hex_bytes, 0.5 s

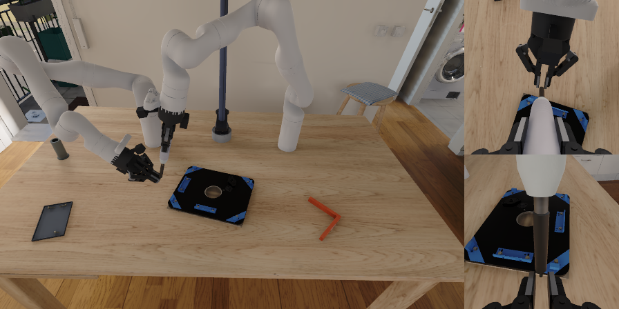R -261 668 662, 78 62 -7, -9 0 -100, 13. L -194 507 655, -26 97 3, -5 -4 100, 30. Camera 783, 2 64 77, 100 -4 0

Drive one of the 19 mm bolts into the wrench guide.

7A78286108097A37D9D906F481E70A80C7A6800FF4
